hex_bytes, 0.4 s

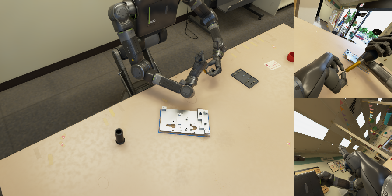R 258 809 1001, -21 -38 90, 84 -54 -3, 0, tips 67 94 79, 22 46 83, 5 40 79, -12 36 75, -29 46 77. L 348 973 998, -80 36 -48, -50 4 87, 0, tips 17 -36 107, 19 -54 108, 7 -44 69, -10 -41 61, -21 -40 56. Base. Camera 1057, 0 77 64, 100 0 0

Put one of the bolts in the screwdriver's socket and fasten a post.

800800800800800800FFF800800800800800800800800800800800800800800800800800800800800800F0A80C8197FF7F47B17FE80280182F8028048287FF7F6823800800800
